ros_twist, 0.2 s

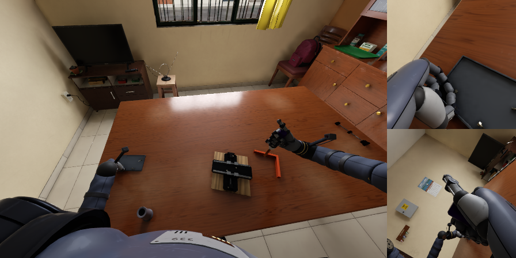R 470 -252 269, -56 79 27, 83 55 10, 0, tips 67 96 78, 21 33 76, 5 29 65, -11 27 59, -27 35 69. L 354 455 -3, 17 -12 -98, -34 -94 5, 0, tips 18 -40 105, 19 -54 106, 7 -45 63, -10 -43 56, -22 -42 51. Base. Head 9 50. Camera 126 12 693, 63 10 -77, 16 -99 0

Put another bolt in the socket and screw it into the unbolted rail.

right_twist: {linear: {x: 0.000, y: 0.000, z: 0.000}, angular: {x: 0.00, y: 0.00, z: 0.00}}
right_gripper: {position: 0.000}
right_thumb: {thumb_x: 0.000, thumb_y: 0.000, thumb_z: 0.000}
right_index: {index_x: 0.000, index_y: 0.000, index_z: 0.000}
right_middle: {middle_x: 0.000, middle_y: 0.000, middle_z: 0.000}
right_ring: {ring_x: 0.000, ring_y: 0.000, ring_z: 0.000}
right_little: {little_x: 0.000, little_y: 0.000, little_z: 0.000}
left_twist: {linear: {x: 0.000, y: 0.000, z: 0.000}, angular: {x: 0.00, y: 0.00, z: 0.00}}
left_gripper: {position: 0.000}
left_thumb: {thumb_x: 0.000, thumb_y: 0.000, thumb_z: 0.000}
left_index: {index_x: 0.000, index_y: 0.000, index_z: 0.000}
left_middle: {middle_x: 0.000, middle_y: 0.000, middle_z: 0.000}
left_ring: {ring_x: 0.000, ring_y: 0.000, ring_z: 0.000}
left_little: {little_x: 0.000, little_y: 0.000, little_z: 0.000}
cmd_vel: {linear: {x: 0.000, y: 0.000}, angular: {z: 0.00}}
head: {pan: 0.00, tilt: 0.00}
